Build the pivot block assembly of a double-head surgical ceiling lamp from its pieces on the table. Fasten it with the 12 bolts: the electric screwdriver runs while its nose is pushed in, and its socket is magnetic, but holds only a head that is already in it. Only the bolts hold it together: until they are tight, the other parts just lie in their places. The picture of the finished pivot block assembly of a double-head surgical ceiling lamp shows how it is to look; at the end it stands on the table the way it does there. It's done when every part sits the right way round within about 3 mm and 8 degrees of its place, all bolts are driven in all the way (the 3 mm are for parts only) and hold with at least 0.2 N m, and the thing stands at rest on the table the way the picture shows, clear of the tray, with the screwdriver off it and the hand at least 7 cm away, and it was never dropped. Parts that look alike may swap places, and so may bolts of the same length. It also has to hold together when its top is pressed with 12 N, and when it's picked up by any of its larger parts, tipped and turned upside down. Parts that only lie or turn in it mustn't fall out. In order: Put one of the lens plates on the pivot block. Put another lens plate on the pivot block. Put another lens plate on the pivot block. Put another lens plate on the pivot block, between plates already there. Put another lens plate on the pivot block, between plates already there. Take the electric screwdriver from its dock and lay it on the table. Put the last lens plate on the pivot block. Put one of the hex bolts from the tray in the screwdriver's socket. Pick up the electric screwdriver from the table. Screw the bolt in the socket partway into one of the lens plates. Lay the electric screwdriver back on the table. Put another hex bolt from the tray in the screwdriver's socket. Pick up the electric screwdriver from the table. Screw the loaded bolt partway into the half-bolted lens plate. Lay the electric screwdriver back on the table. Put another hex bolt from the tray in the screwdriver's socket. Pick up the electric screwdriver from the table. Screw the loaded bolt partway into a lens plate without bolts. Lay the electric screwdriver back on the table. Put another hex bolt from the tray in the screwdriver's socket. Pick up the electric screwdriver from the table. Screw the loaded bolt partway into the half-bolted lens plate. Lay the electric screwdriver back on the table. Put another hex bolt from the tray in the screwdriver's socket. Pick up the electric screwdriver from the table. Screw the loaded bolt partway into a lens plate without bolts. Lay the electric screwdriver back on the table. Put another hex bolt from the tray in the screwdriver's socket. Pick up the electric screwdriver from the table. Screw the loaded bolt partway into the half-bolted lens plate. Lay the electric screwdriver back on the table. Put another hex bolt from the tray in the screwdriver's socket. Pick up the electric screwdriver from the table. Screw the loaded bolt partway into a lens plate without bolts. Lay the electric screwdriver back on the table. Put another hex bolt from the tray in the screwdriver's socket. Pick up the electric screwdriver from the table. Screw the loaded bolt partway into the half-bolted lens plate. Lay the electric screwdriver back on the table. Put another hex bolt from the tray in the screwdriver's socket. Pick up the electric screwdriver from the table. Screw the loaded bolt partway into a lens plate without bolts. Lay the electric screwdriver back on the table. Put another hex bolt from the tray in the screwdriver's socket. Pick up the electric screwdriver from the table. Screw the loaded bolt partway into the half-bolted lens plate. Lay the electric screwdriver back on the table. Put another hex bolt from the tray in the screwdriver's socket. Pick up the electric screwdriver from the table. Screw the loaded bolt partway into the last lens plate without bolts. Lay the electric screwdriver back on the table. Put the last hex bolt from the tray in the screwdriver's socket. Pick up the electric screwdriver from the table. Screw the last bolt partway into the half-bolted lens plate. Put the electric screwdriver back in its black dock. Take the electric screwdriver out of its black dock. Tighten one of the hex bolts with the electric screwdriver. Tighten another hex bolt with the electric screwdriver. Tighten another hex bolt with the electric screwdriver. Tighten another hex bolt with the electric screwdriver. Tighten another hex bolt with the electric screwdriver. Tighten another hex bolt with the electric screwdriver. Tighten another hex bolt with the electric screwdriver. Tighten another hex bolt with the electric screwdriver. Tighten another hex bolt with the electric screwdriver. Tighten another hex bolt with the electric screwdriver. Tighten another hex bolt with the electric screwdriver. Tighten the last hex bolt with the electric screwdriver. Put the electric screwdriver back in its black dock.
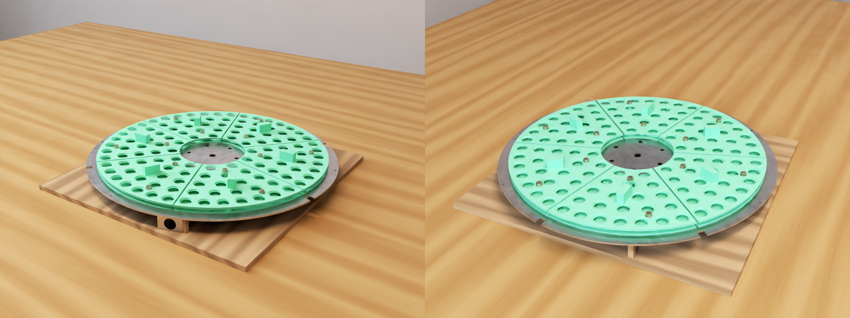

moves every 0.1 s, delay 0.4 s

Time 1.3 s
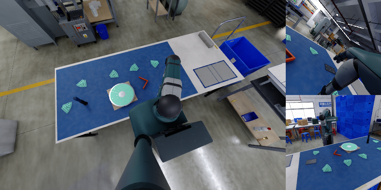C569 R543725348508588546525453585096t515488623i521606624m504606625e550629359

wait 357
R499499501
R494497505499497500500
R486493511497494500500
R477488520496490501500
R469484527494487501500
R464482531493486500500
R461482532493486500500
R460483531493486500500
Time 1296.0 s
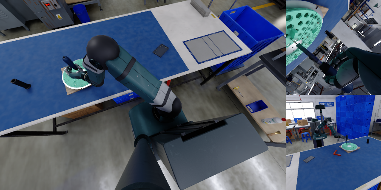C569 R379636359453501588412499453024t515528624i521567625m504568624e470556306

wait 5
R501500500
R501502500
R500503500
hold
hold
R501499500
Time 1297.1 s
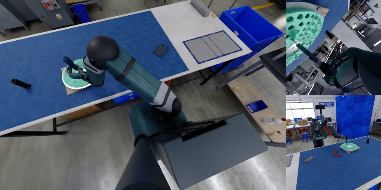C569 R379637359453501588412499453024t515528624i521567625m504568624e470556306

hold
hold
hold
hold
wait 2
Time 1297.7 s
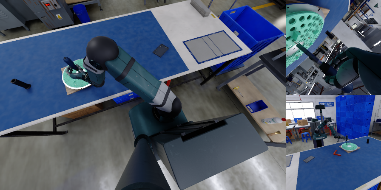C569 R379637359453501588412499453024t515528624i521567625m504568624e470557307

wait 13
R499499500
hold
R499499500
hold
hold
hold
hold
hold
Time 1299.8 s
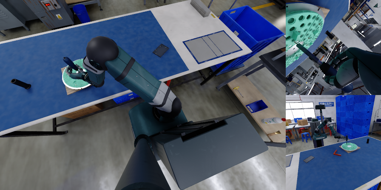C569 R378637359453501588412499453024t515528624i521567625m504568624e469557307

hold
hold
hold
hold
hold
hold
hold
R500499500
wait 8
R500501500
R500503500e502505499
R500505500
hold
R501501500t502525491
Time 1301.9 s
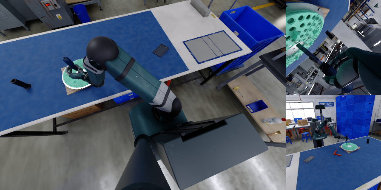C569 R378637359453501588412499453024t515528624i521567625m504568624e469557307

hold
hold
hold
hold
hold
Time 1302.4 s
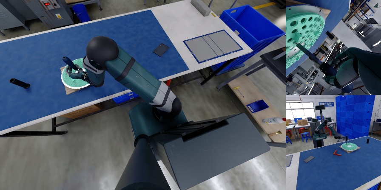C569 R378637359453501588412499453024t515528624i521567625m504568624e470557307

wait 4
R500502500
R500505500e501506499
R500508500
hold
hold
Rt504525491
hold
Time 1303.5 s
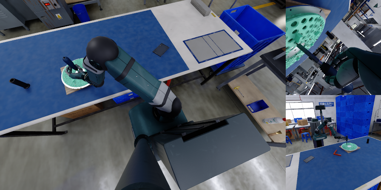C569 R378637359453501588412499453024t515528624i521567625m504568624e469557307

hold
hold
hold
hold
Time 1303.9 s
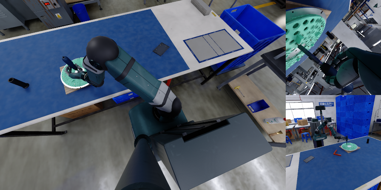C569 R378636359453501588412498453024t514529624i521567625m504568624e469557307

hold
hold
hold
hold
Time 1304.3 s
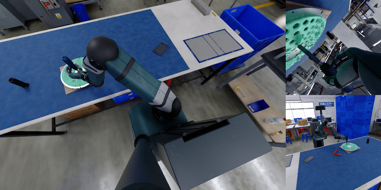C569 R378636359453501588412498453024t514529624i521567625m504568624e469557307

hold
Rt504525491
hold
hold
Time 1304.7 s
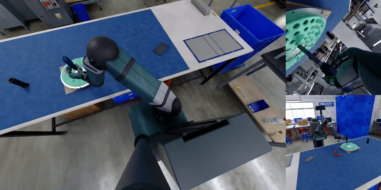C569 R378636359453501588412498453024t514529624i521567625m504568624e469557307

hold
Rt505525491
hold
hold
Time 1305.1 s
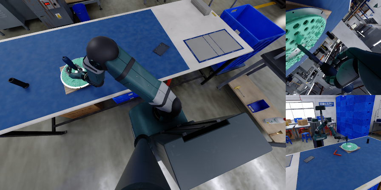C569 R378636359453501588412498453024t514529624i521567625m504568624e469557307

hold
hold
hold
R500502500
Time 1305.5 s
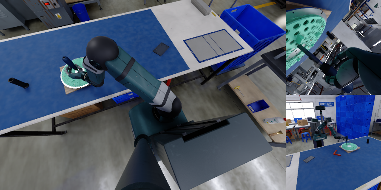C569 R378636359453501588412499453024t515528624i521567625m504568624e469557307

R500497500
R500491500e501490500
R501487500
R500488501e499490501
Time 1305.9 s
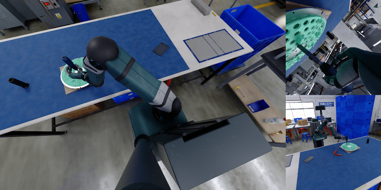C569 R378637359453501588412499453024t515528624i521567625m504568624e469557307

Rt501526491m500493498
hold
hold
hold
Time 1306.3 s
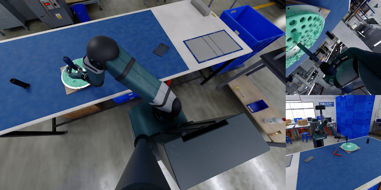C569 R378636359453501588412499453024t517528624i521567625m504567624e470556306

Rt500525491
Ri499483494m500494498
hold
hold
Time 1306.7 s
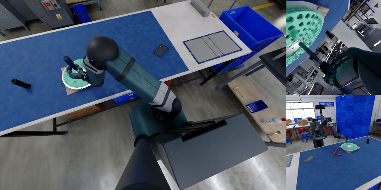C569 R378637359453501588412499453024t517528624i521567625m504567624e470556307

hold
Rt500525491
hold
hold
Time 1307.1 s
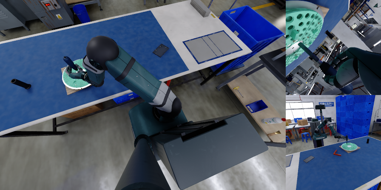C569 R378637359453501588412499453024t517528624i521567625m504567624e470556307

Rm500493498
hold
hold
hold
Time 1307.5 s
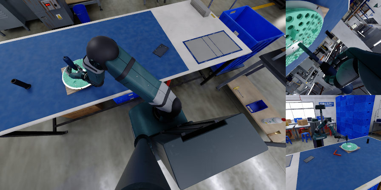C569 R378637359453501588412499453024t516528624i521567625m504567624e470556307

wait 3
R500498499t500524491
R501491500
R501483500
R502476500
R503475501498500500500
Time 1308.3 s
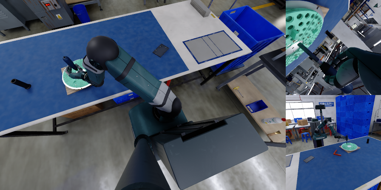C569 R378637359453501588412499453024t516528624i521567625m504568625e470556307

R512482507493502499500t501525491
R522492514488504499500m501492497
R530500519485506499500
R532504520483507499500
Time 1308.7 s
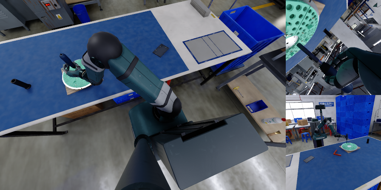C569 R379629359453501588412499453024t515528624i521567625m504568625e473552305

R533506520482508499500
R533506520482509499500
R533506520481510499500
R533505520481511500500
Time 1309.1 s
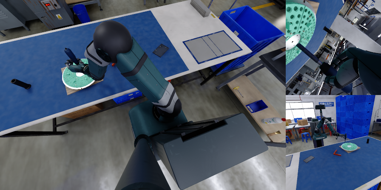C569 R388627364459518590409492460024t515528624i521567625m504568625e480545305

R532504518481511500500
R532503517480512501500
R533504517480513501500
R534506516480514501500
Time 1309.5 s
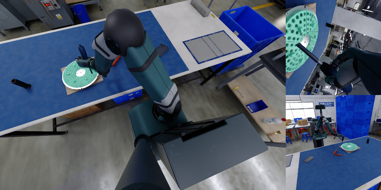C569 R402631372471542586404484476024t515528624i521567625m504568625e488540305

R534505515481515502500t502525491
R533505514481515502500
R533505514481516502500
R533506514481517502500
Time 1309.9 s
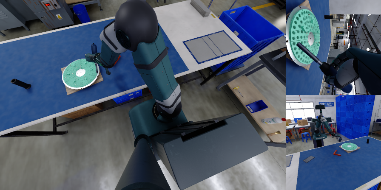C569 R416634378485565574402479498024t515528624i521567625m505568625e496536306

R533506513481518503500
R534505511482518503500
R536506509483518503500
R537507507484519503500
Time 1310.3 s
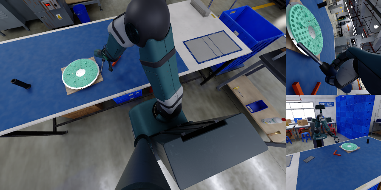C569 R430638383497583555406479526024t515528624i521567625m505568625e502534306

R540509507485519503500
R542510507487519502500
R544510506488518502500
R544511505490517502500
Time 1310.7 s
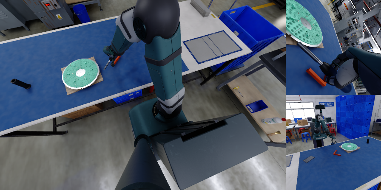C569 R444642385504595531418485555024t515528624i521567625m505568625e507533307

R539514503492515502500
R533518502494512501500
R523522502496508500500
R514525502498504500500t503525491
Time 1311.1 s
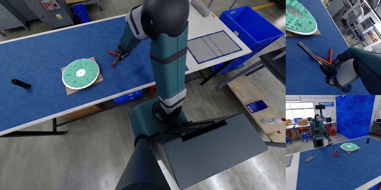C569 R461646386505599511436495577024t515528624i521567625m505568625e511532308

R506522501
R503516500
R502508500
hold
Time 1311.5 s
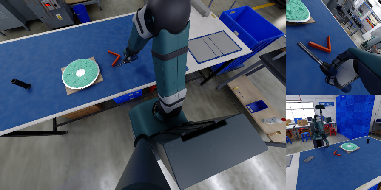C569 R472655386504600502449500586024t515528624i521567625m505568625e513533312

hold
hold
hold
hold
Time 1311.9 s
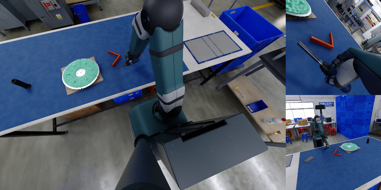C569 R473661386505600502449500586024t515528624i521567625m505568625e511536317

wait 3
R500501500
R500506500500501501500
R500511501499502501500
R500514500499503501500
R500513500
R501510499500501501500
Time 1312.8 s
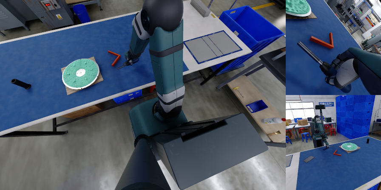C569 R473661386505600502449500586024t515528624i521567625m505568625e511536317

R501507500
R501505500
R501505501
R500505500
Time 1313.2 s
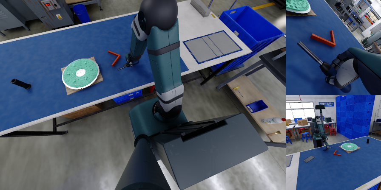C569 R473667386503600501452500588024t515528624i521567625m505568625e509539321

R500505500t504525491
R500505500
R501505500
R501504499
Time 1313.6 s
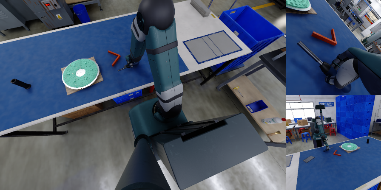C569 R473670386503600501452500588024t515528624i521567625m505568625e508540323

R501503499m499492497
Rt502526491
hold
hold
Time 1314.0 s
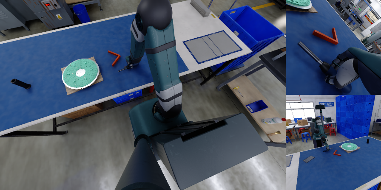C569 R473672386503600501452500588024t516528624i521567625m505568625e507542325

Ri500482494
hold
hold
hold
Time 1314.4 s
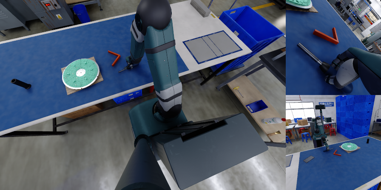C569 R473673386503600502452500588024t516528624i520567625m503567624e507542325

hold
Rt502524491i499484495
R501502500t501512497i500492498m500496499
Rt500499500i500501500m500501500
Rt500498500i500502500m500502500
Rt500496500i500504500m500504500
Rt499491500i500508500m500508500
Rt499491500i500508500m500508500
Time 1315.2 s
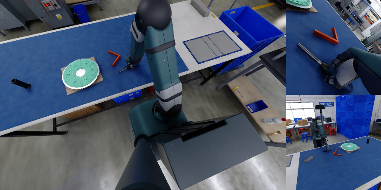C569 R473673387503600502452500588025t516528624i521567625m503568624e507542325

Rt499494500i500504500m501503500
Rm501501501
Rt500493500i500506500m501506501
hold
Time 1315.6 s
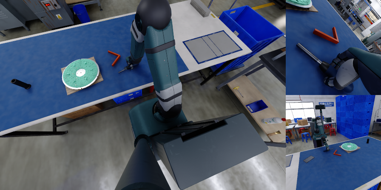C569 R473673386503600501452500588037t516522624i521573625m503574624e507542325

hold
hold
hold
hold
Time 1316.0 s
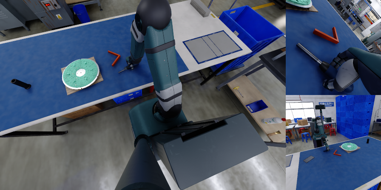C569 R473673386503600501452500588049t515515624i521579625m504579625e507542325

R500498500t500498500i500502500m500502500
R500495500
R499489500
R499483500
R500478500
R500477500
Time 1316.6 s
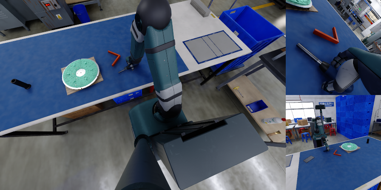C569 R473673386503600501452500588057t515511624i521583625m504583625e507542325

R500482500
R500491500
hold
hold
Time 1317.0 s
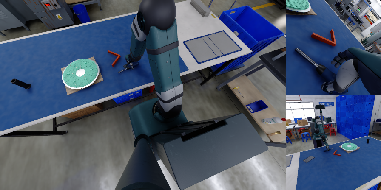C569 R473667386503600501452500588059t515510624i521584625m504584625e509539321

hold
hold
hold
hold
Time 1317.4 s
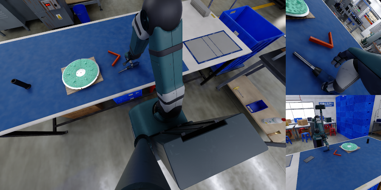C569 R473662386503600501452500588059t515510624i521584625m504584625e511536317

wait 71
Rt500499501i499501501m500499500
Rt500495501i498507501m500488496
Rt500487501i496512501m500470481
Rt500482499i495518498m501463462
Rt500484498i496512498m502472458
Rt500490498i497509498
Ri499504499
Rm500499494
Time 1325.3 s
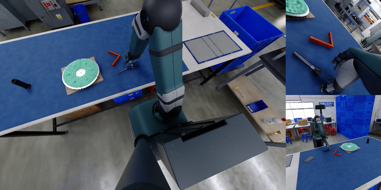C569 R473662386503600501452500588062t515501625i519594626m504563615e511536317

Rm500500495
hold
Rt500501500i500499500
R503499504500502501500t500511502i500489502
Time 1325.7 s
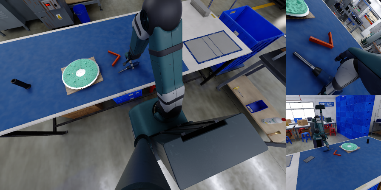C569 R473662386503600501452500588071t515488623i515606624m506543578e511536317

R508496510500504501500t500514501i500488501
R516496522500508502500t500514499i500484496
R525498533500512503500t500511494i500488491
R532501540500515504500t500511488i501486483
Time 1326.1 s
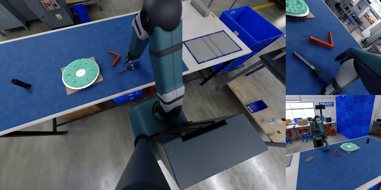C569 R473662387503600501452500588070t515489623i515604624m506543574e511536317

R536502542501515504500t501511484i501489486
R538502541501515504500t501510487i501490491
R540501540501515504500t501513493i501490498
R543501539501515504500t501510497i501488500
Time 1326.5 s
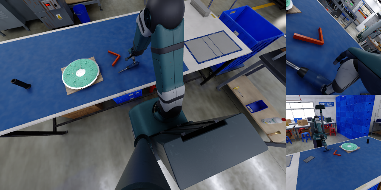C569 R480661397499600501465499594043t515506621i515585619m506543574e513537320

R545501537502514504500t501512499i501489500
R547501535502514503500i501495500
R548499534502514503500i501496500
R549499532502514504500t500504500i500498500
